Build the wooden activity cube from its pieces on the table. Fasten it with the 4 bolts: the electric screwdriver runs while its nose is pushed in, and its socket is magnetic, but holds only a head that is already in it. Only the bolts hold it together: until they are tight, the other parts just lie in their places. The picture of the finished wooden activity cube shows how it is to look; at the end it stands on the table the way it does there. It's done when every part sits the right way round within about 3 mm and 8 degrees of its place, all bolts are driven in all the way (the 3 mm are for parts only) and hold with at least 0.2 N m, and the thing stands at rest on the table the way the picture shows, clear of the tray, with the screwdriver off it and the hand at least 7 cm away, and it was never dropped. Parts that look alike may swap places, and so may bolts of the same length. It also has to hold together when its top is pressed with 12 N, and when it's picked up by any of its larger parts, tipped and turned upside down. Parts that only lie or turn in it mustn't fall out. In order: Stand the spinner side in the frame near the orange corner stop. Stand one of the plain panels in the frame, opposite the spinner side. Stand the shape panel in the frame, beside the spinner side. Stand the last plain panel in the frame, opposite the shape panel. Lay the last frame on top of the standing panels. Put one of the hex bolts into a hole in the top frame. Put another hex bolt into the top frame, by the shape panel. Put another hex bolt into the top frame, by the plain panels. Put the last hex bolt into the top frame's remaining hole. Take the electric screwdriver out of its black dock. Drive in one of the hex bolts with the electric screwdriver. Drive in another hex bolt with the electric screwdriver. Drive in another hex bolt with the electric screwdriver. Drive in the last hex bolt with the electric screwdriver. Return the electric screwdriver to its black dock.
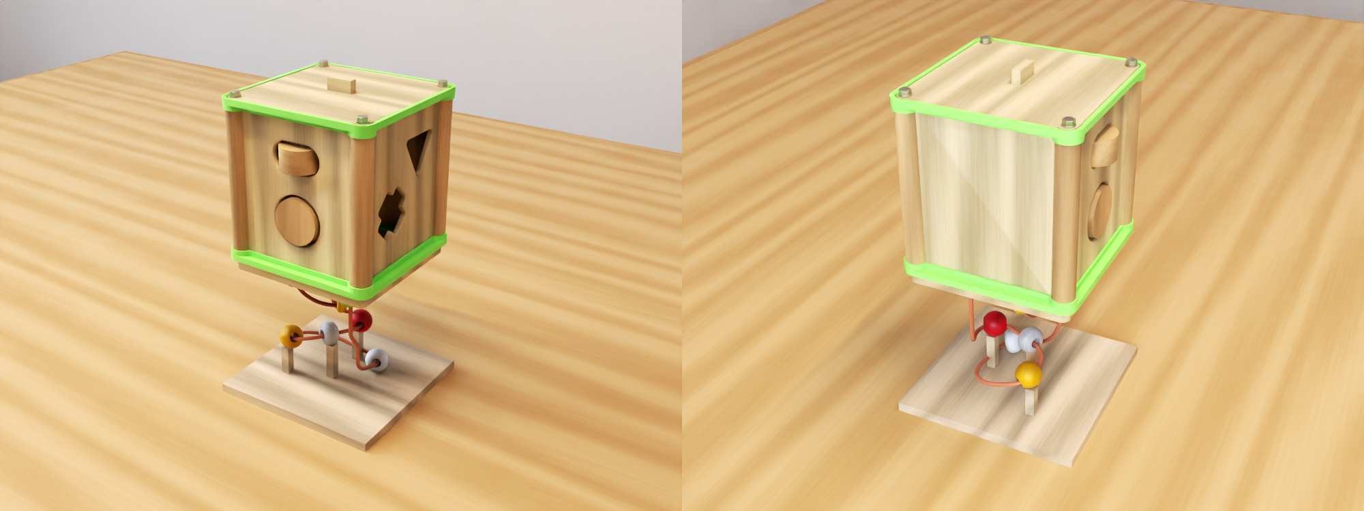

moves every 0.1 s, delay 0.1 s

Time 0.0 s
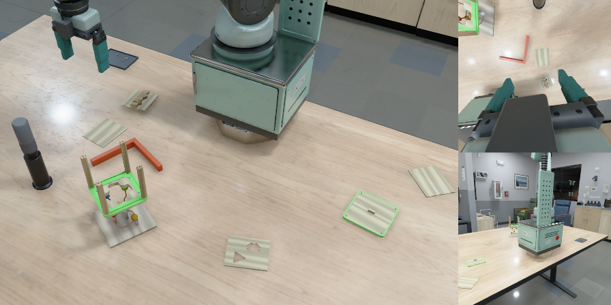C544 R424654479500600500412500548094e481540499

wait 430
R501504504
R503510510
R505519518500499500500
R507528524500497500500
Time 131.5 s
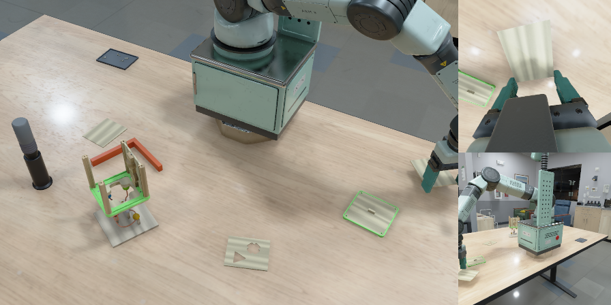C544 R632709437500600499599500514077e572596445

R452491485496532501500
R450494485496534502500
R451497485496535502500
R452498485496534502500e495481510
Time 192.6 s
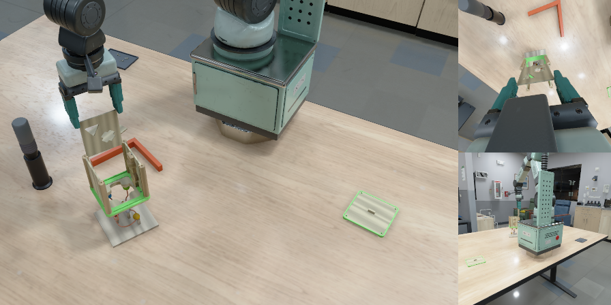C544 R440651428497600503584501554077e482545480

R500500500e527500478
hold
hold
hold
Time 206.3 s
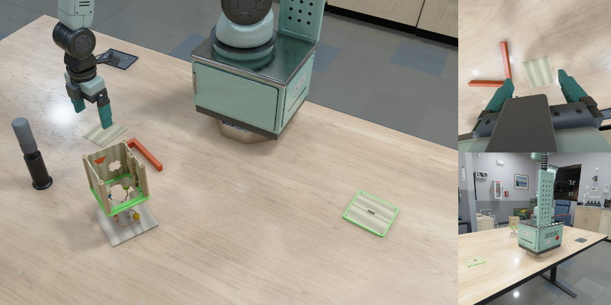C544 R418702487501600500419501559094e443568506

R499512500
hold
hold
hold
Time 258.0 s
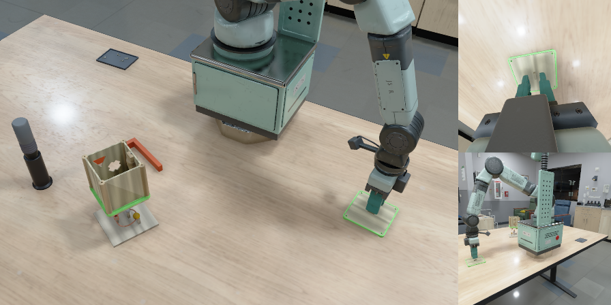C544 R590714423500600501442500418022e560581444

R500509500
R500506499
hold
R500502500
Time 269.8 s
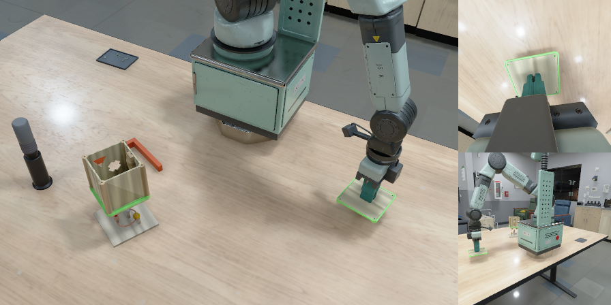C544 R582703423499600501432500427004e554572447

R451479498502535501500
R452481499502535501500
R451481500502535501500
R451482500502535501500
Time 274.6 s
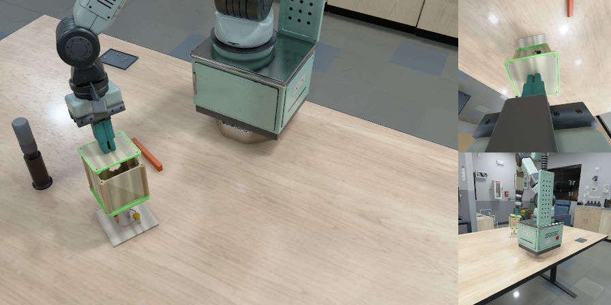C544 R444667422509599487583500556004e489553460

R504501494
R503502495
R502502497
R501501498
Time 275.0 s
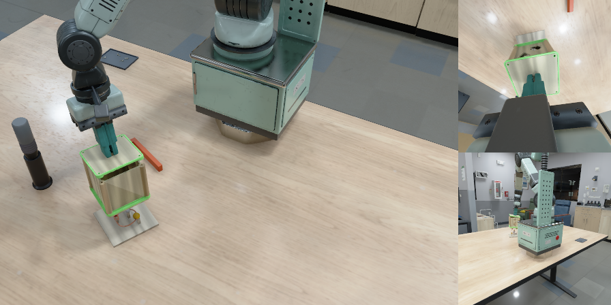C544 R445667420509599487583499556004e490553459

hold
R501500499
R501500499
R501500499
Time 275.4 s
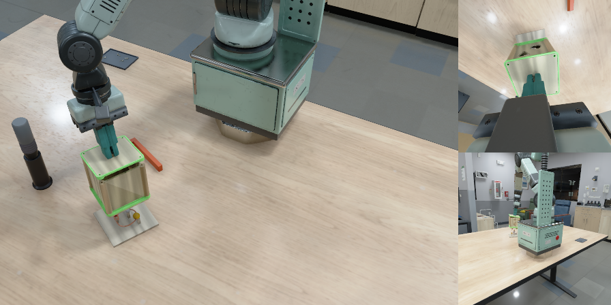C544 R446668419509599487583499556004e490553459

R501501498
R501502497501500501500
R501502497503500502500
R501502498504500503500
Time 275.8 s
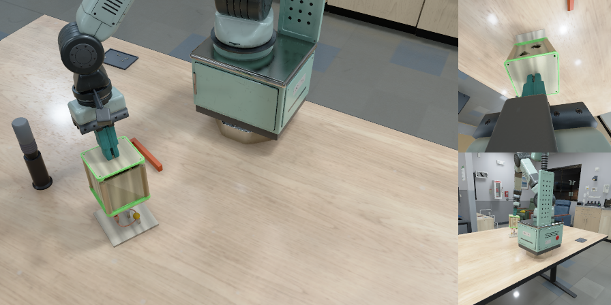C544 R446668419508599489583499556004e491554458

R501502499504500503500
R500502500504500503500
R500502501504500503500
R500502501504500503500
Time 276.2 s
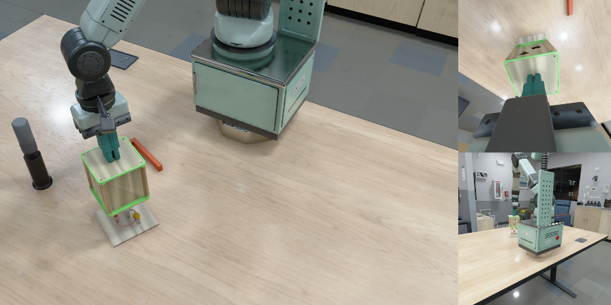C544 R446669418504600495583500556004e494555455

R500502500503500502500
R499502500503500502500
R499502501
R500503500501500501500
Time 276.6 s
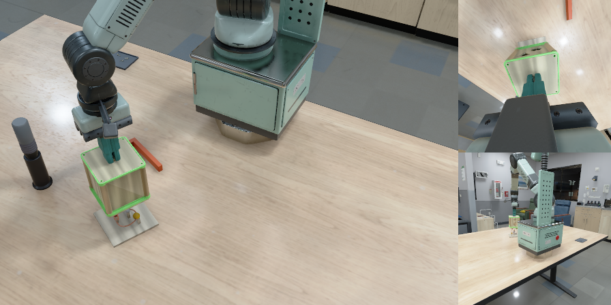C544 R446669418501600500583500556004e496556453

hold
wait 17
R500501500
R500498500
R499495502499500499500
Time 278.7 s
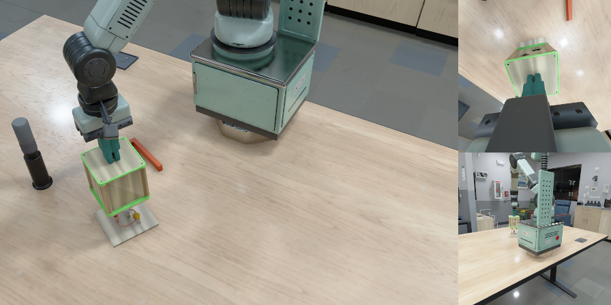C544 R446669418500600500583500556004e497556452

R496494505496500497500
R495495507493500495500
R495495508491500494500
R496496507492500495500
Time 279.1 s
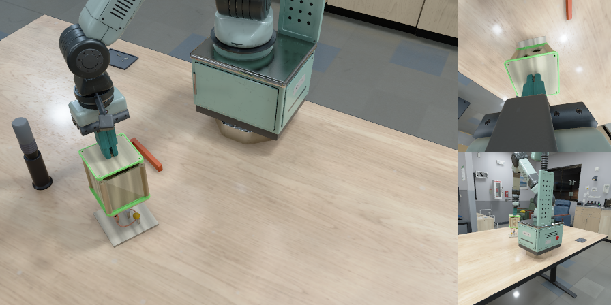C544 R445667420504600494583500556004e494554456

R497498503
R499499501499500499500
hold
hold
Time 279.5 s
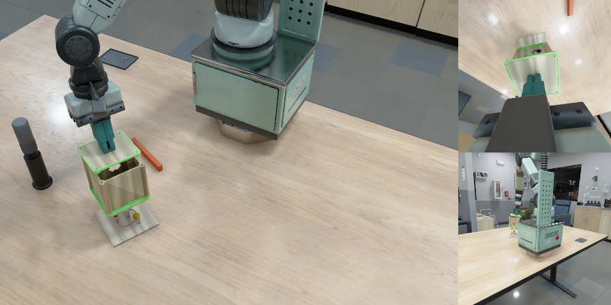C544 R444666422509599487583500556004e490552460

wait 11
R502501498
R503502496
R503503495
R503503496
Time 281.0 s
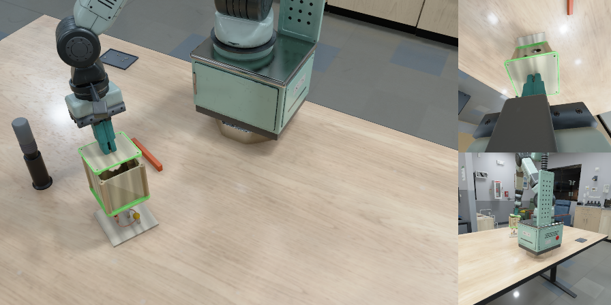C544 R444667421509599487583500556004e490553460

R502503498
R501503499
R501502499
R501501498
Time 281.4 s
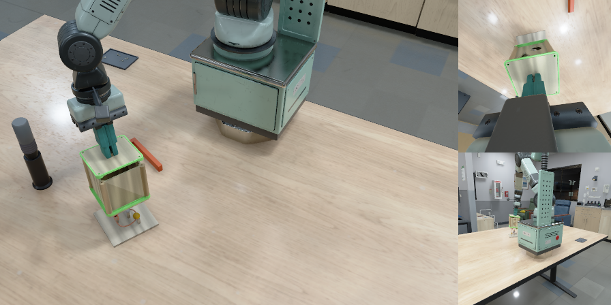C544 R445668420509599487583500556004e490553459

R502500498
R502500498
R501501498
R501501499501500501500
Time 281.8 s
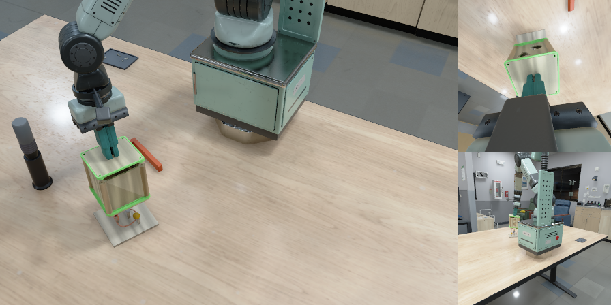C544 R446668419509599487583500556004e490553458

R501501499
hold
hold
hold
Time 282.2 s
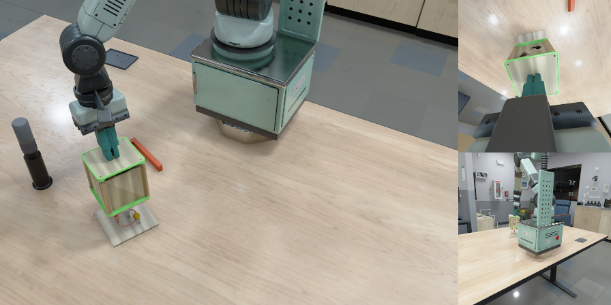C544 R446669419508599489583500556004e491554458

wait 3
R500501500501500500500
R500502499503500502500
R501502499504500503500
R501502499504500503500
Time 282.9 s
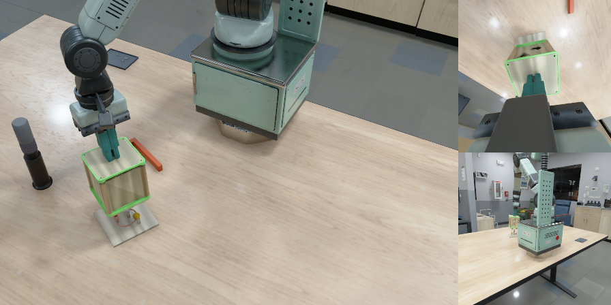C544 R446669419506599492583500556004e492554457

R500502500504500503500
R500502500504500502500
R500502500503500502500
R500502500503500502500
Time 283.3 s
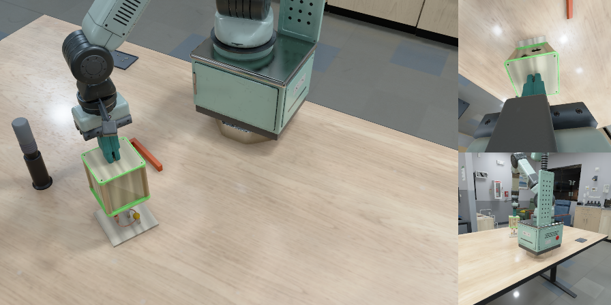C544 R446670419502600498583500556004e495556454

R499502500
R500502500501500501500
hold
hold
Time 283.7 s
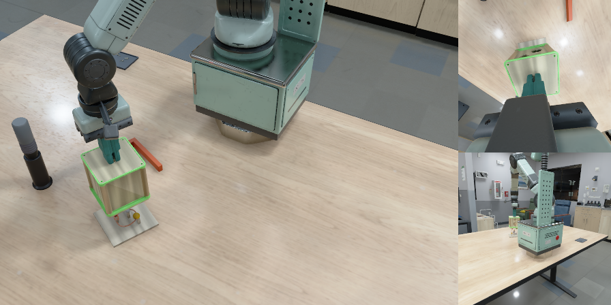C544 R446670419500600500583500556004e496557452

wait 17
R500501500
hold
R500500500500500500514
R500500500500500500512
hold
hold
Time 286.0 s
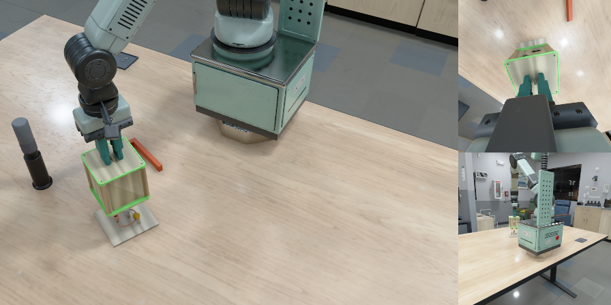C544 R446670419500600500583500556018e497557452

hold
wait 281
R500496501500500500496
R499489503
R497485513
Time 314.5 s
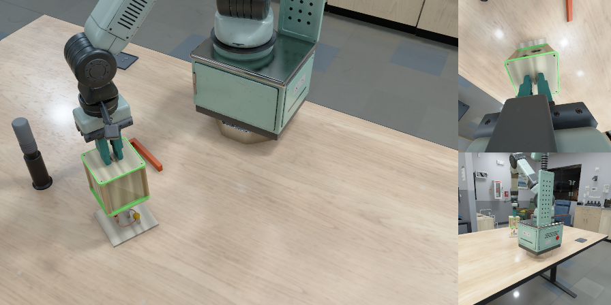C544 R446670419500600500583500556016e497556452

R493489529
R489496543
R487504550
R486507554
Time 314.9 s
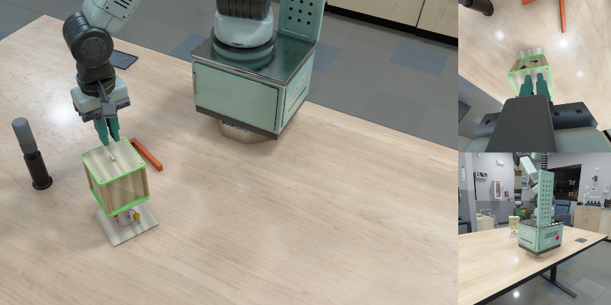C544 R443665430500600500583500556012e496551459

R487508552
R488507551501500500500
R489507552
R489508555
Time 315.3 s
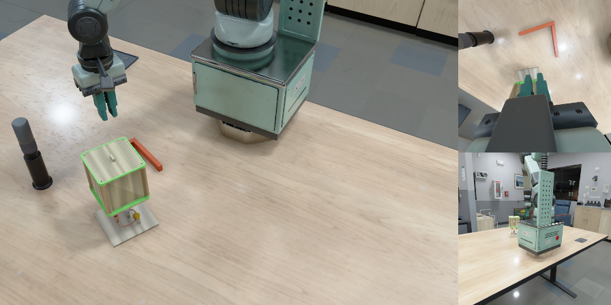C544 R438668453500600500583500556012e489548468

R489507555
R488506556
R486506555
R485507555
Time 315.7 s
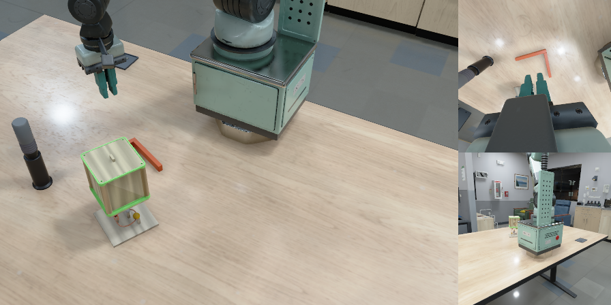C544 R434672477500600500583500556012e481546478

R486507552
R487508554
R488507551
R489507552
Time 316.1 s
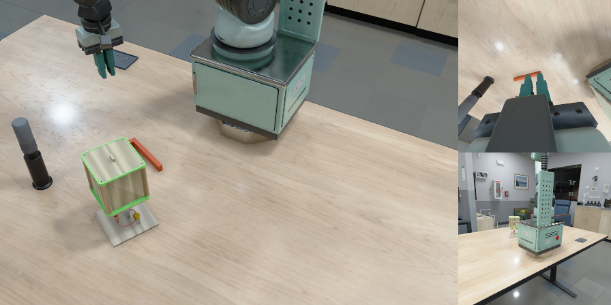C544 R429675500500600500583500556012e471547488

R491507552
R491507554
R490507553
R489507552
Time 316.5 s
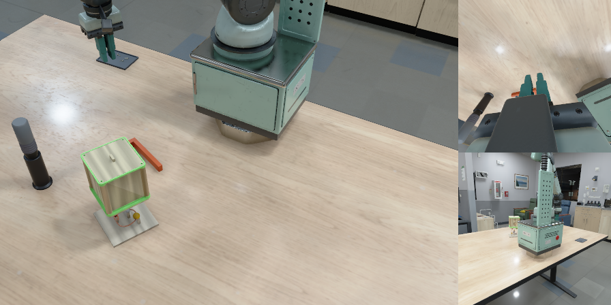C544 R425678523500600500583500556012e462550500

R488507553
R488507553
R489508553
R489508553
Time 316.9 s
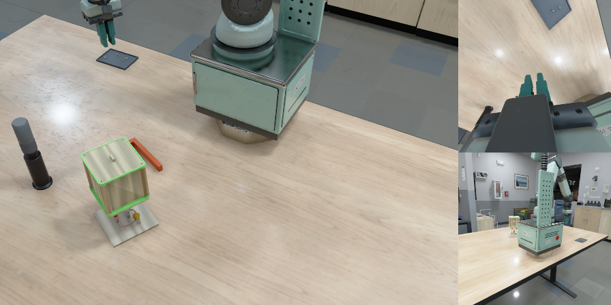C544 R420681546500600500583500556012e455556514

R487508554
R487508552
R488510553
R490514549
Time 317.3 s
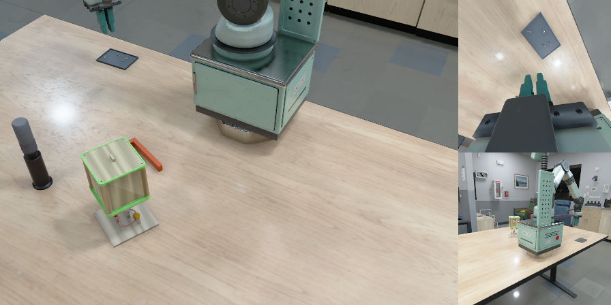C544 R415684569501600500583500556012e448564528

R490522547
R490528536
R493532522
R496528509
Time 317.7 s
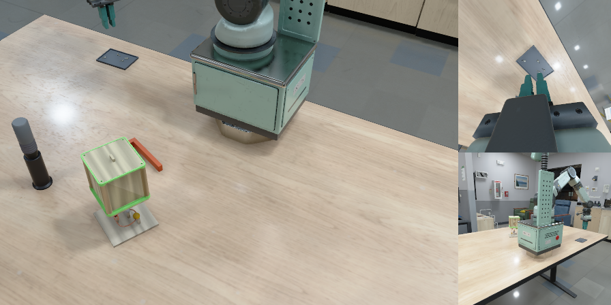C544 R412693589501600500583500556012e443576541

R498520502
R499512499
hold
hold
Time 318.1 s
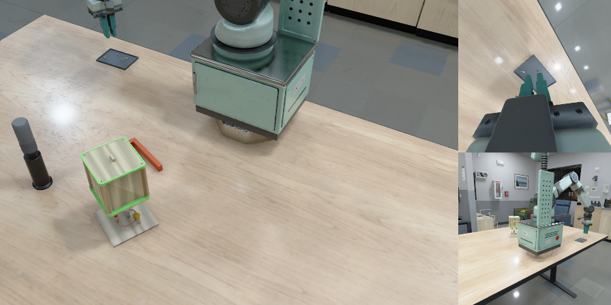C544 R411702591500600500583500556012e440583545

hold
R500500500
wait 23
R500501499500503500500
R499503498500508500500
R499504497500515500500
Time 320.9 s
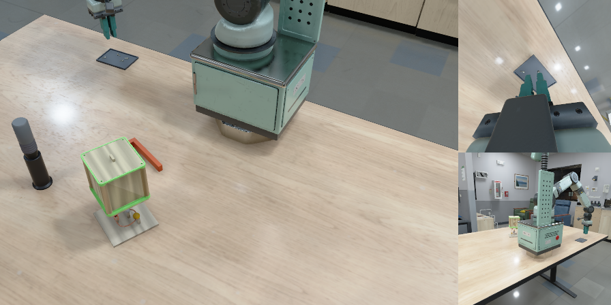C544 R411703591500600500584500555012e440583545

R499505497500524500500
R499506497501530500500
R498507497501534500500
R498506497501536501500
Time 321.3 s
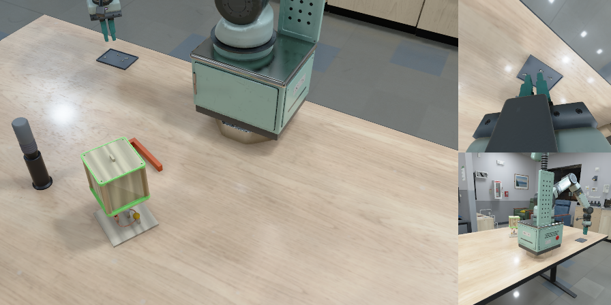C544 R410705589500600501597499525012e437586542

R498506497501536500500
R498506496501536500500
R497507496501536500500
R498508496501536499500
